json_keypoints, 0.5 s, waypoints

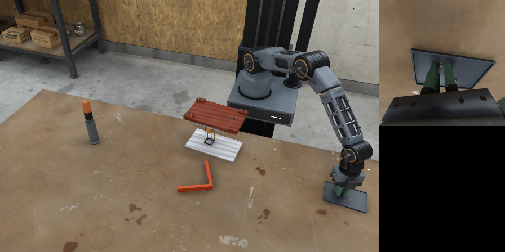R 482 407 16, 5 1 -100, -29 96 0, 13. Base. Camera 1387 123 979, -72 -24 -65, -32 95 0
{"arm": {"points": [475.6, 405.2, 135.9, 486.8, 391.0, 16.1, 477.4, 422.7, 16.0]}, "base": [0.0, 0.0, 0.000]}

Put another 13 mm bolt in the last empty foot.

{"arm": {"points": [475.8, 405.6, 136.1, 485.2, 397.8, 16.3, 479.6, 417.0, 16.2]}, "base": [0.5, 0.0, 0.000]}
